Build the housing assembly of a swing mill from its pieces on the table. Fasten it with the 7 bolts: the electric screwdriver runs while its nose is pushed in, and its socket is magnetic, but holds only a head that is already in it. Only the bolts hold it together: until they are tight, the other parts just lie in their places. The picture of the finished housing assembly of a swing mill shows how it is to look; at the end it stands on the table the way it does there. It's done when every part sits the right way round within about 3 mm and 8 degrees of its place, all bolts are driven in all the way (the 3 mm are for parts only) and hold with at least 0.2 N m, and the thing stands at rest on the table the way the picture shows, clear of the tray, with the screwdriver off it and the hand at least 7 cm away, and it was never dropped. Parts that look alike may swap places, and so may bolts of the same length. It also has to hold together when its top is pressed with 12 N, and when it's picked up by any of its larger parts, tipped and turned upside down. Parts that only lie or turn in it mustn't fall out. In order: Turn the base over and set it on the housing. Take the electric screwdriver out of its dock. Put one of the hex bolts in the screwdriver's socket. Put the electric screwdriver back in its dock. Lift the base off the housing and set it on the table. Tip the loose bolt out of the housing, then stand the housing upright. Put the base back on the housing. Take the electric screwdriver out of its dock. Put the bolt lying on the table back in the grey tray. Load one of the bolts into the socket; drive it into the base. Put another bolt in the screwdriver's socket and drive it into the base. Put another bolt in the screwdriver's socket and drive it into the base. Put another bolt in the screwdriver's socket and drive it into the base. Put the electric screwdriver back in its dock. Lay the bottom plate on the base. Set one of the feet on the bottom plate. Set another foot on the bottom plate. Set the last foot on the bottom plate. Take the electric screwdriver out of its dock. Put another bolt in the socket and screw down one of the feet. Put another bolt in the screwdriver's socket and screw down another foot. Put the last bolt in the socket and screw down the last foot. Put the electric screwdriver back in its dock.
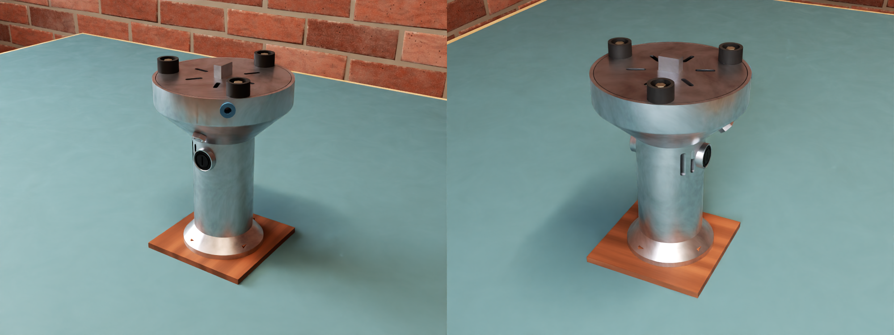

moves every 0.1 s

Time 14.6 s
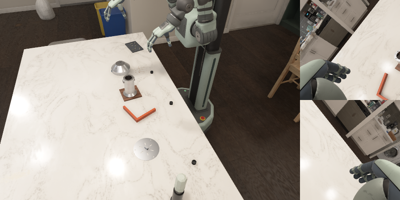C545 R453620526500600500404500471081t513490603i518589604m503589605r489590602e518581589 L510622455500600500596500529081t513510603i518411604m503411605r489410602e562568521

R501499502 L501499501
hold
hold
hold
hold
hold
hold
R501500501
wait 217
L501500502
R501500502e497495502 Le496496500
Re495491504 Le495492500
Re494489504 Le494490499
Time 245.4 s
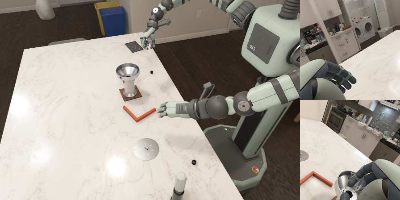C545 R498649494514589457422483440006t514526590i515553592m506537562r491534555e572588560 L515643379479585548598522504032t513483605i518438605m503438605r490437602e610572351

L484505540477513489500
L485508538478511489500
L486511536480509490500
L488513532482507491500
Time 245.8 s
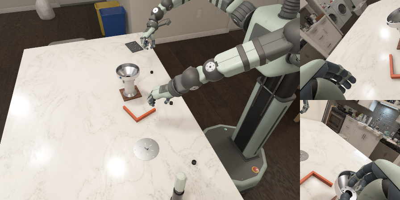C545 R498649494514589457422483440006t514526590i515553592m506537562r491534555e572588560 L508647395502598519598502482034t513484605i518437605m503437605r490437602e595566374

L491512526485506493500
L493510521488505494500
L495508514491503496500
L498506509494502497500
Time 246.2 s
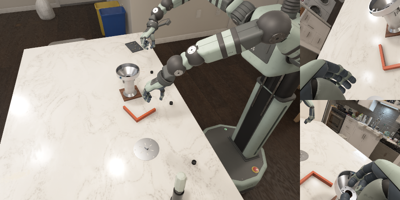C545 R498649494514589457422483440006t514526590i515553592m506537562r491534555e572588560 L504652404512599499596488476034t513484605i518437605m503437605r490437602e587569390

L500502504
L501500500
hold
hold
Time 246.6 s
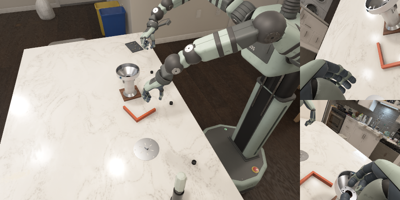C545 R498649494514589457422483440006t514526590i515553592m506537562r491534555e572588560 L504653405514599497596486475034t513484605i518437605m503437605r490437602e586570392

hold
hold
B501497500
B503490500
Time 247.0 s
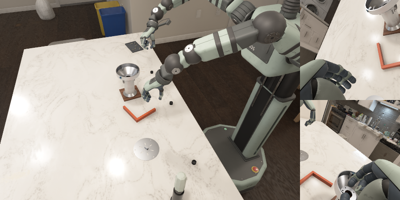C545 R498649494514589457422483440006t514526590i515553592m506537562r491534555e572588560 L504653406513599497596486475034t513484605i518437605m503437605r490437602e586570392

B505482500
B507474500
B509467500
B510460500
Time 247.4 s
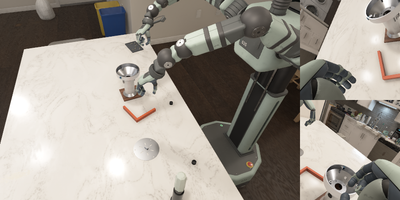C545 R491649505514589457422483440006t514526590i515553592m506537562r491534555e565588569 L496653417513599497596486475034t513484605i518437605m503437605r490437602e579571402

B512454500
B513450500
B514447500
B515445500
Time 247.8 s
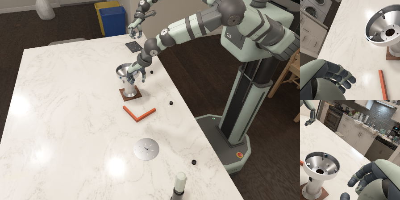C545 R480649523514589457422483440006t514526590i515553592m506537562r491534555e553588589 L485653434513599497596486475034t513484605i518437605m503437605r490437602e567571421

B516442500
L501499499 B516442500
B515443500
B515445500
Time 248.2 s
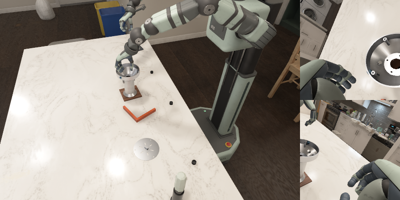C545 R463649548514589457422483440006t514526590i515553592m506537562r491534555e539588611 L469653460514599497596486475034t513484605i518437605m503437605r490437602e553571443

B514449500
B513452500
B511458500
B509464500
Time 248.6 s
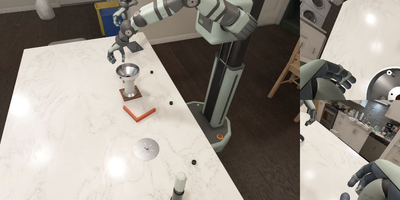C545 R452649566514589457422483440006t514526590i515553592m506537562r491534555e527588630 L457653477514599497596486475034t513484605i518437605m503437605r490437602e541570462

B507471500
B506478500
B504487500
B502494500
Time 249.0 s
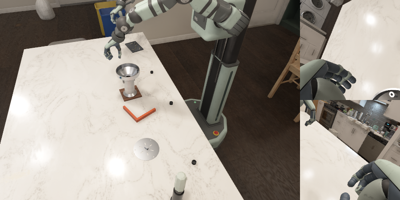C545 R447649573514589457422483440006t514526590i515553592m506537562r491534555e521588638 L453653485514599497596486475034t513484605i518437605m503437605r490437602e535570470

hold
hold
hold
hold
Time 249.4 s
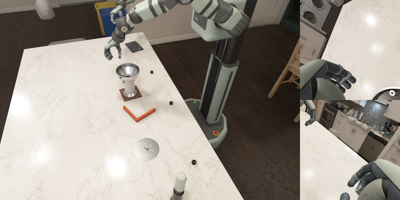C545 R447649572514589457422483440006t514526590i515553592m506537562r491534555e521588639 L453653484513599497596486475034t513484605i518437605m503437605r490437602e535570471

hold
hold
hold
hold
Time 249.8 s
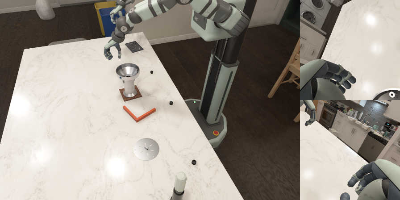C545 R447649573514589457422483440006t514526590i515553592m506537562r491534555e521588639 L453653484514599497596486475034t513484605i518437605m503437605r490437602e535571471

hold
hold
hold
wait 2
L502503500
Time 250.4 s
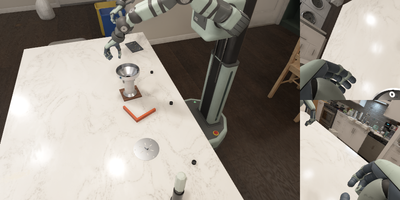C545 R447649573514589457422483440006t514526590i515553592m506537562r491534555e521588639 L453653484513599497596486475034t513484605i518437605m503437605r490437602e535570471

L501509500
L501514500
L501516500
L501514500
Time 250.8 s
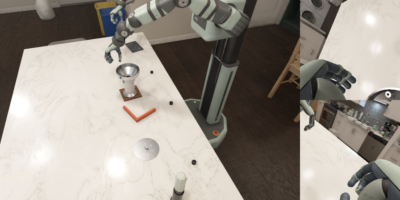C545 R447649573514589457422483440006t514526590i515553592m506537562r491534555e521588639 L453659485514599497596486475034t513484605i518437605m503437605r490437602e533574471

L502511500
L502506500
hold
hold
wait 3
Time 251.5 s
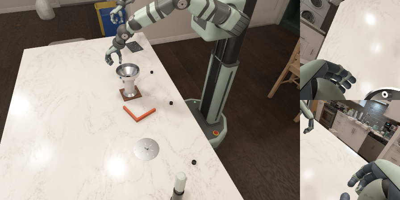C545 R447649573514589457422483440006t514526590i515553592m506537562r491534555e521588639 L453662485513599497596486475034t513484605i518437605m503437605r490437602e532576471

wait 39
L502500499
L502504497
L501509495i500501500m500501500r500501500
L501512495
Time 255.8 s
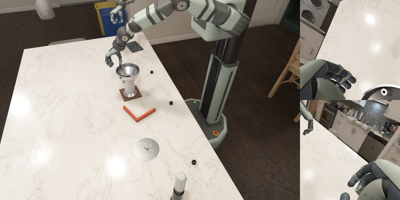C545 R447649573514589457422483440006t514526590i515553592m506537562r491534555e521588639 L453665484513599497596486475033t512484605i518438605m503437605r490437602e532577470

L501512496t500498500r500502500
L501513498500501500500t500497500
L502513499t501491499i500504500m500502500r500502500
L502512500t501484496i500509498m500504499
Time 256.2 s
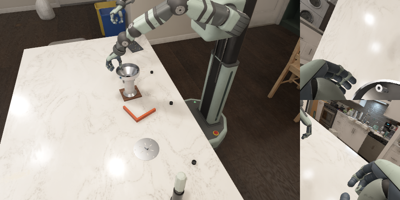C545 R447649573514589457422483440006t514526590i515553592m506537562r491534555e521588639 L453671483514599497596486474027t513479604i518440605m503439605r490439602e530581470

L502510499t502478493i499513497m500507498
L502506499t499505501i500499501m500501501
Lt499512503i500494502m500499501
Lt499517504
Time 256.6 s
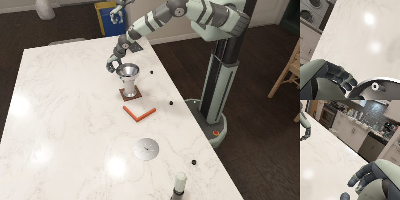C545 R447649573514589457422483440006t514526590i515553592m506537562r491534555e521588639 L453673483514599497596486474019t513474604i517443605m503442605r490440602e530583470

Lt500503501i500501500m500501500r500502500
Lt500494500i500506500m500505500r500505500
Lr500505500
Lt500494500i500506500m500505500r500505500
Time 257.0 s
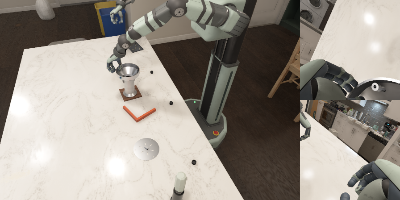C545 R447649573514589457422483440006t514526590i515553592m506537562r491534555e521588639 L453673483514599497596486474016t513475605i518446606m503445605r490444602e530583470

Lt500495500i500506500m500505500r500505500
Lt500495500i500506500m500505500r500505500
Lt500495500i500506500m500505500r500505500
Lt500495500i500507500m500505500r500505500
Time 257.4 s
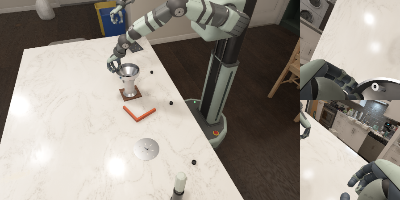C545 R447649573514589457422483440006t514526590i515553592m506537562r491534555e521588639 L453673483514599497596486474005t513469605i518453606m503451605r490450602e530583470

Lt500495500i500506500m500505500r500505500
Li500503499m500505500r500505500
Lt500500499m500505500r500506500
Lt501486494i499510496m500502498r500508500
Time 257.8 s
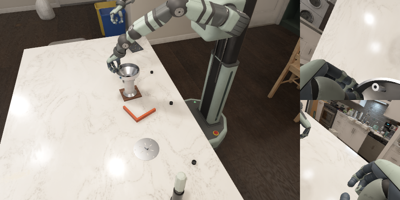C545 R447649573514589457422483440006t514526590i515553592m506537562r491534555e521588639 L453673483513599497596486474000t513468605i518455606m503456606r490456603e530583470

Lt503473487i498518493m500505496
Lt505464479i498523488m501509494
Lt505466480r501506497
Li497523488m501508496r502507496
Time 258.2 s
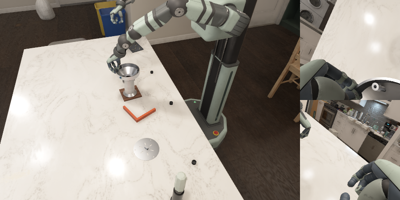C545 R447649573514589457422483440006t514526590i515553592m506537562r491534555e521588639 L453673483513599497596486474000t513466604i518457606m505457604r489460603e530583470

hold
hold
Lr501505497
hold
hold
Lr501504498
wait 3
L501498500499500497500m499507496
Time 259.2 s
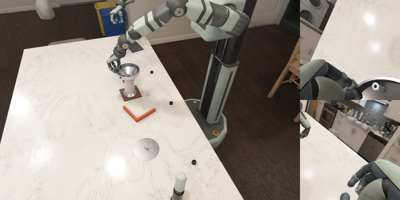C545 R447649573514589457422483440006t514526590i515553592m506537562r491534555e521588639 L453673483513599497596486474000t513466604i518457606m505457604r490460602e530583470

L501497500498500495500
L501496500498499494500
L500495500499500494500m501506497
L500492500499500495500i497523487
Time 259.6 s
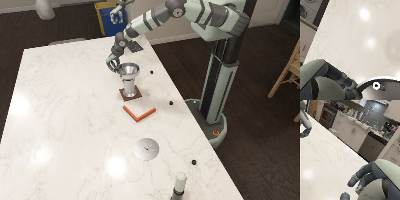C545 R447649573514589457422483440006t514526590i515553592m506537562r491534555e521588639 L452672483522597495594478475000t513466604i518457606m503457604r490461602e529585472

L500489500499500496500
L501484500499500498500
L504483496
L513489487
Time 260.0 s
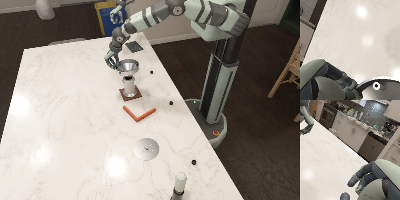C545 R447649573514589457422483440006t514526590i515553592m506537562r491534555e521588639 L452667483525597493593474475000t513466604i518457606m504457604r490461602e529582473

L521498478
L526506472
L528511470
L527512471
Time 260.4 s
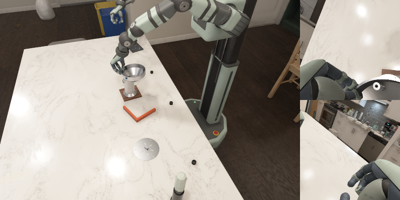C545 R447649573514589457422483440006t514526590i515553592m506537562r491534555e521588639 L461668473525597493594474476000t513466604i518457606m504457604r490461602e533576465

L526512471
L526513471
L526514470
L527512469
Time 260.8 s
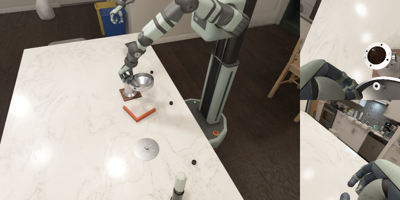C545 R447649573514589457422483440006t514526590i515553592m506537562r491534555e521588639 L474675459525597493594474475000t513466604i518457606m504457604r490461602e537574456

L528510469m499506497
L527509470
L527510470
L526510471500499499500m501505498
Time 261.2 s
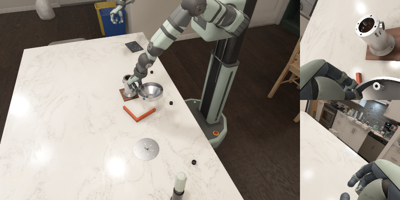C545 R447649573514589457422483440006t514526590i515553592m506537562r491534555e521588639 L485680446525597494594475475000t513466604i518457606m503457604r490461602e542573447

L526511471i497524487m501504498
L527512472
L528514471e512510477
L526514470
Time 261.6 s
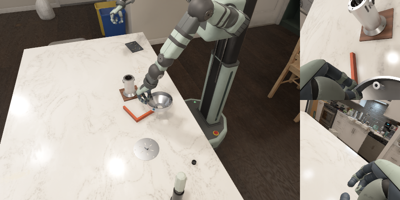C545 R447649573514589457422483440006t514526590i515553592m506537562r491534555e521589639 L497686433525597494594474476000t513465604i518457606m503457604r490461602e547576438

L525514470
L524514472i497525486
L522515476
L514519486
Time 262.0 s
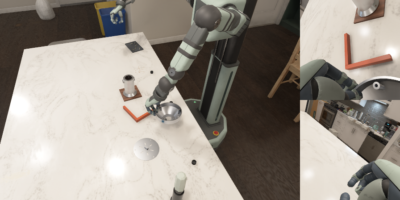C545 R447649573514589457422483440006t514526590i515553592m506537562r491534555e521589639 L506692422525597494594474476000t513466604i518457606m503457604r490461602e552581430

L506521495
L501518499
L500511500
L501505501
